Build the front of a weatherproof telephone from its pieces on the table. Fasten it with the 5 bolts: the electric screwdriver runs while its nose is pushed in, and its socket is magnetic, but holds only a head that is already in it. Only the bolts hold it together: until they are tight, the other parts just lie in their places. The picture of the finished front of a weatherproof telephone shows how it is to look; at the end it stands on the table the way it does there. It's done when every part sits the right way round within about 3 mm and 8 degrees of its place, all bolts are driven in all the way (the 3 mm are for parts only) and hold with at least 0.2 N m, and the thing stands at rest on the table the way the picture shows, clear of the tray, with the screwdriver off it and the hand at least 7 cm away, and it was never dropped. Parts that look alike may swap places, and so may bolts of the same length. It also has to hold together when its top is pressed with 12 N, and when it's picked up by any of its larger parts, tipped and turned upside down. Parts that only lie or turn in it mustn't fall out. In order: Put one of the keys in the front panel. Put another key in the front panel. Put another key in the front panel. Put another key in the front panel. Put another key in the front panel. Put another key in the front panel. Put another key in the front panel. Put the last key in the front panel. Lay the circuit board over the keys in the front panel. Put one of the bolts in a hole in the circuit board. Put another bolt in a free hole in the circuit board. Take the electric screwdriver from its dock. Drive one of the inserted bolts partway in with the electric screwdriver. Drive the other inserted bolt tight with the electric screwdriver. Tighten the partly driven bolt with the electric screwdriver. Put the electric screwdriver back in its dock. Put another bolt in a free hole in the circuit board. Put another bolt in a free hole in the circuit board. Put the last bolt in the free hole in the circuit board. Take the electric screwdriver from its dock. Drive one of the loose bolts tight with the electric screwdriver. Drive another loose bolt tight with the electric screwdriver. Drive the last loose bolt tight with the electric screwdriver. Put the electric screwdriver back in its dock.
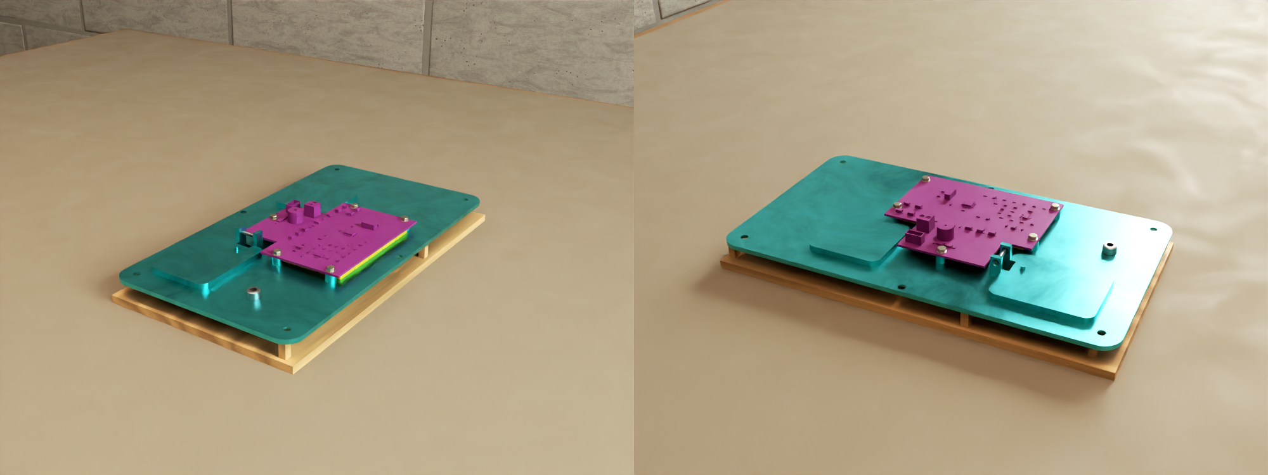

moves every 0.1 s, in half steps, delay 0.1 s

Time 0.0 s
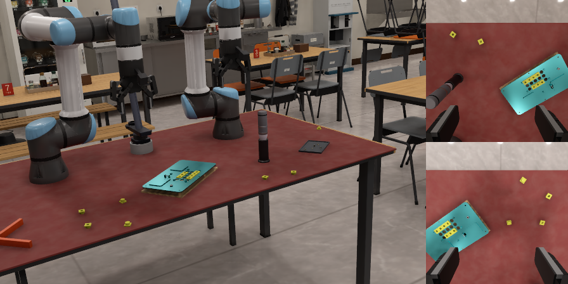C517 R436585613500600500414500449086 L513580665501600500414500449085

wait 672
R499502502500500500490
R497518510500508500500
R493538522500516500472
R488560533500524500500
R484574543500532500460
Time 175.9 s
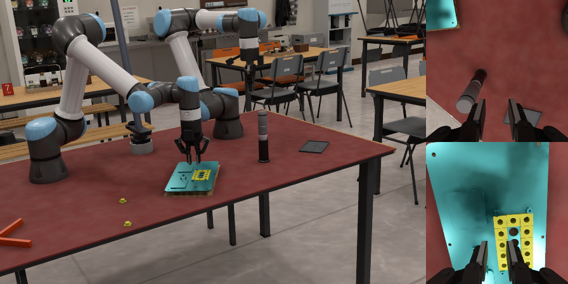C517 R472647665500600500597500477023 L533595723501600499520501598028

R409492451500532503500
R407498447500534503500
R406502446499534502500
R409502448499534502500
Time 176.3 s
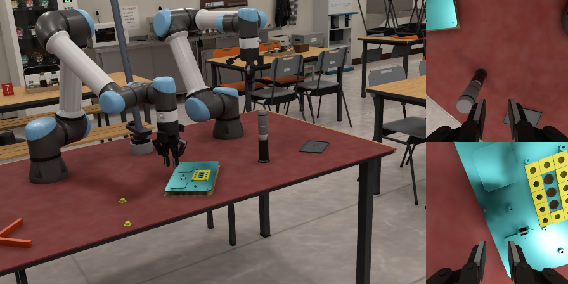C517 R452645654500600500589500454027 L533595723501600499520501598028

R412502451499534502500
R411502449499534502503
R407500447499534502500
R407498447500532503500
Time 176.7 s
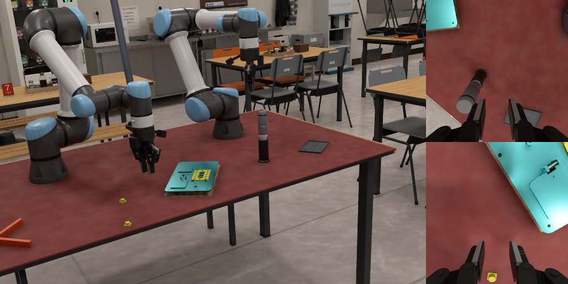C517 R432645643500600500574500433030 L533595723501600499520501598028

R411498449500532503500
R412498448499534502500
R411498445499534502500
R415498447499532502503
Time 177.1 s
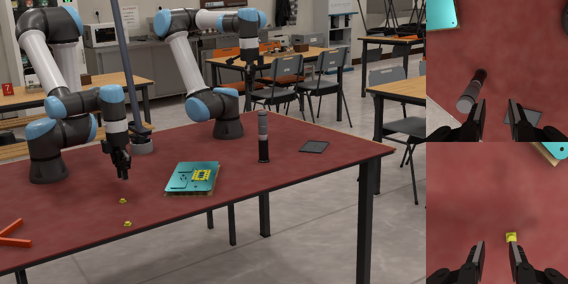C517 R412645632500600500555500416030 L533595723501600499520501598028

R415500447498532503500
R411502445498534503500
R413500446500534503500
R409498445500534503500
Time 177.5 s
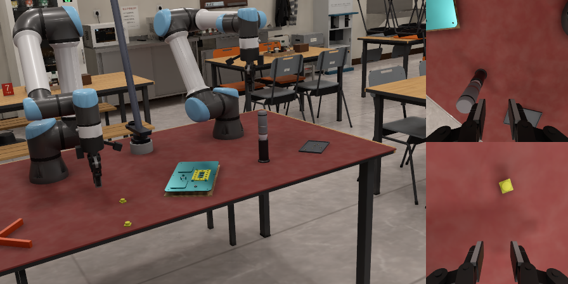C517 R393645620500600500532500405033 L533595723501600499520501598028

R410498447499532502500
R410498447499532502500
R410498447499534502504
R409500448499534502500
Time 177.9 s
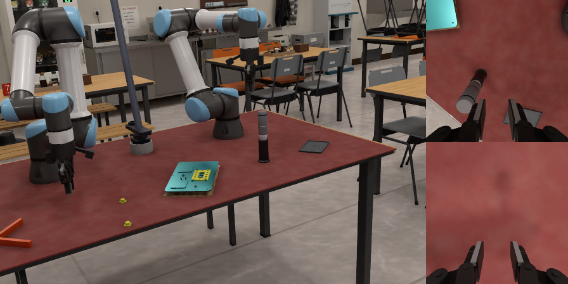C517 R373645609500600500508500400033 L533595723501600499520501598028

R407502447500534503500
R407502447500532503500
R407502447499532502500
R407502447499534502500
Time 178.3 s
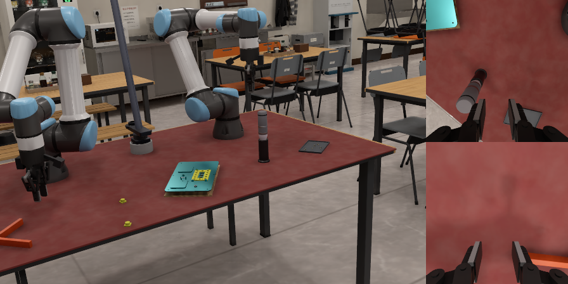C517 R353645598500600501482501402037 L533595723501600499520501598028

R409502445499534502500
R409500445499534502503
R410500444499532502500
R409502441500532503500
